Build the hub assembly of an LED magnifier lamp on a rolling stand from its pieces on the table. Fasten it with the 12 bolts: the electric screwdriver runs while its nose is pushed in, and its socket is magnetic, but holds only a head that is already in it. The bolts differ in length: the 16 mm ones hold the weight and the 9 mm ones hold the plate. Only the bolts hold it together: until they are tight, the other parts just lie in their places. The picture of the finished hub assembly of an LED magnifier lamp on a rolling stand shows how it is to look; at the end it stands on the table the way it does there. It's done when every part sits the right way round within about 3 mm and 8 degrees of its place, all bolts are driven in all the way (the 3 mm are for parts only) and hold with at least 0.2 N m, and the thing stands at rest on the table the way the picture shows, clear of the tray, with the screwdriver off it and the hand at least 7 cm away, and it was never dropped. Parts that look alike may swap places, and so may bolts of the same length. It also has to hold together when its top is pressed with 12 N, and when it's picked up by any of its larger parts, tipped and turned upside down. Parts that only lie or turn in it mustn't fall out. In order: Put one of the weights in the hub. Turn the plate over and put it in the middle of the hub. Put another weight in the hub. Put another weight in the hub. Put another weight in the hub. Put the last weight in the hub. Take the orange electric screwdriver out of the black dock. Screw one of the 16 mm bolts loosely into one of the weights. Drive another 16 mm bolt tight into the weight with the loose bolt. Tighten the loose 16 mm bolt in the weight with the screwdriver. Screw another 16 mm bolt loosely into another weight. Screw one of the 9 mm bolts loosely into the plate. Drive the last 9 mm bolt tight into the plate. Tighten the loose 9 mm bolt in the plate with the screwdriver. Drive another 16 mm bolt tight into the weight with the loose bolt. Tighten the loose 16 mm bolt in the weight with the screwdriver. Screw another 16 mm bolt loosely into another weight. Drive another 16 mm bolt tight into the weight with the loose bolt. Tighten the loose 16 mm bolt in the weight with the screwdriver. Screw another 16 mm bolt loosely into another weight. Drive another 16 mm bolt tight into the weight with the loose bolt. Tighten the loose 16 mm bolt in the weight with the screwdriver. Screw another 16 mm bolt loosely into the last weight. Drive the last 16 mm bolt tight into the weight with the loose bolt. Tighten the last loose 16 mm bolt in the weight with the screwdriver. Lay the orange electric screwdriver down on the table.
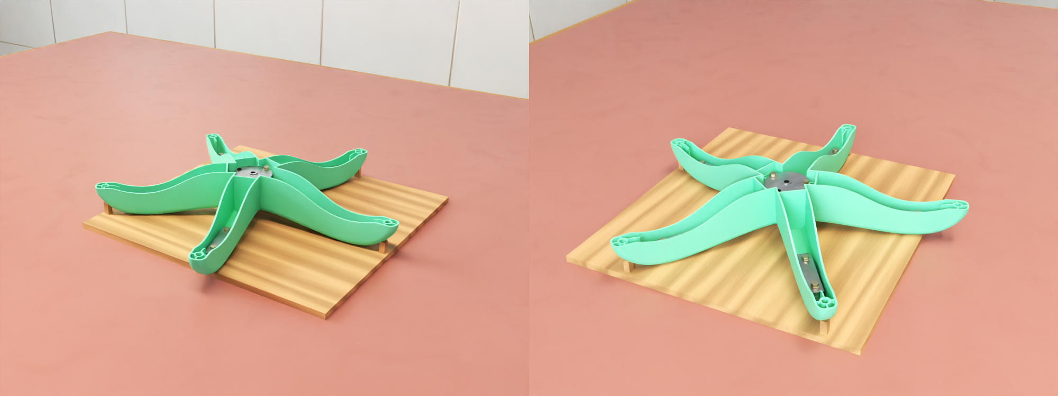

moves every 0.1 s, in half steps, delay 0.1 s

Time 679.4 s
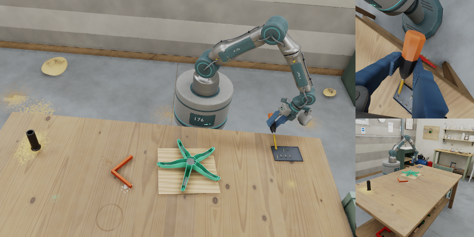C545 R648808558457590502589542517031e619677584

hold
R499496502
hold
hold
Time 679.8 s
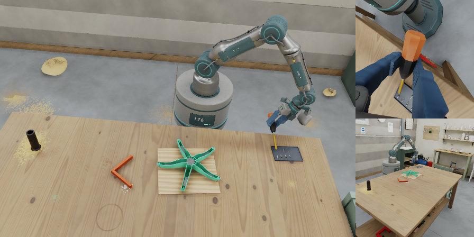C545 R648807558457590501589542516031e619677584

hold
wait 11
R499496498
R500498485
R502500473
